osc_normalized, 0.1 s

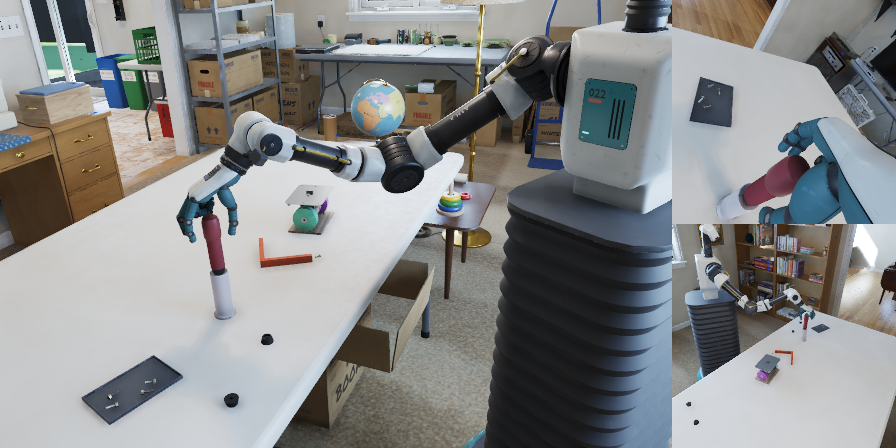R 598 -503 202, 7 3 -100, 96 -26 6, 64, tips 15 7 124, 24 86 125, 6 86 125, -10 40 66, -21 39 60. Base. Camera 966 464 682, -52 -74 -43, -81 59 -4

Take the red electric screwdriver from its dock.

[-0.002, 0.002, -0.033, 0.000, 0.000, 0.000, -0.33, 0.000, 0.000, 0.000, 0.000, 0.000, 0.000, 0.000, 0.000, 0.000, 0.000, 0.000, 0.000, 0.000, 0.000, 0.000, 0.000, 0.000, 0.000]
